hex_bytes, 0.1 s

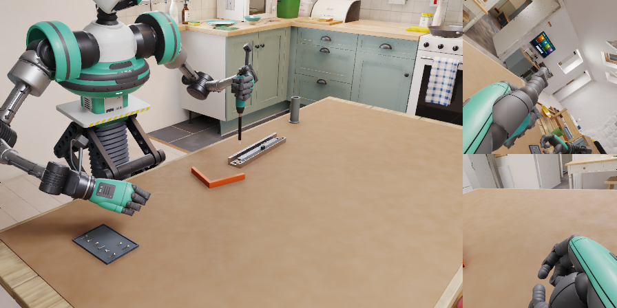R -233 567 986, 37 66 65, 91 -11 -40, 1, tips 17 35 106, 18 59 108, 6 44 74, -10 41 66, -21 39 60. L -12 352 1339, -75 -3 -66, -66 1 75, 0, tips 65 -96 79, 22 -47 83, 5 -45 83, -11 -40 80, -29 -52 79. Base. Camera 658, 0 41 91, 100 -1 0

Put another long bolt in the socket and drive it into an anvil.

7777C07C08197317D6FD48008008008008008008008008008008008008008008007CE85C70B800800800FFF80080080080080080080080080080180C7F6800800800800800800
